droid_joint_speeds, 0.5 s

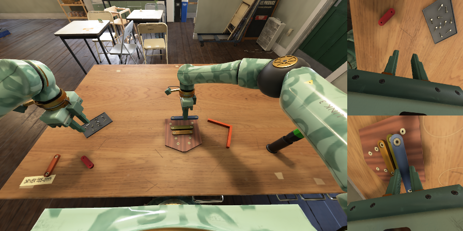R joints 99 8 -117 63 142 -90 -17, 516 -64 75, -28 0 -96, 96 3 -28, 20. L joints 50 66 -35 123 130 -135 9, 400 339 182, 0 0 -100, 100 4 0, 29. Torso joints 287. Base. Camera 161 0 554, 60 -1 -80, -1 -100 0

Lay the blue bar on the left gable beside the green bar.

[-0.11, -0.10, 0.07, -0.17, -0.02, -0.08, 0.02, 0.85, 0.00, 0.00, 0.00, 0.00, 0.00, 0.00, 0.00, 0.73, -0.001, 0.000, 0.000, 0.000]
